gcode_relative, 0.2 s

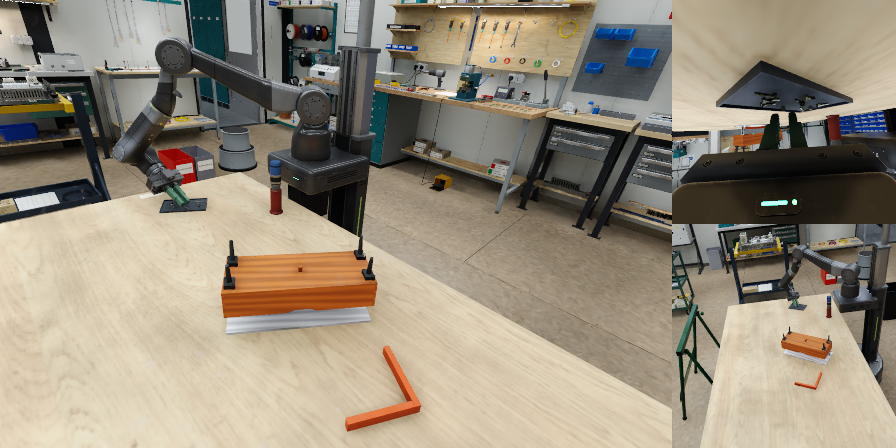R 468 -193 28, -24 80 -54, -96 -29 -1, 13. Base. Camera 852 920 552, -63 -61 -48, -72 69 7

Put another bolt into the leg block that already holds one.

G91 G1 X-0.3 Y0.9 Z-3.3
